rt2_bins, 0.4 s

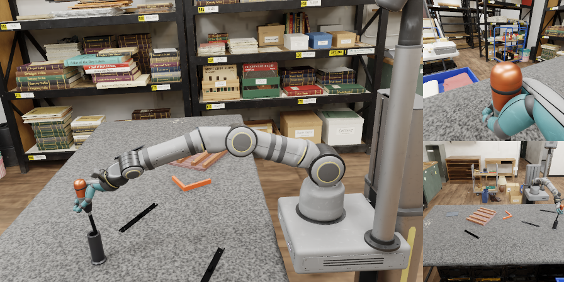R 787 56 205, 54 45 -72, 63 -77 0, 0, tips 12 30 101, 17 39 103, 3 36 101. Base. Camera 362 958 743, 2 -93 -36, -100 0 -6

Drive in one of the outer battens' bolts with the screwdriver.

0 128 127 150 128 128 128 255 128 128 128 128 128 128 128 128 128 128 128 128
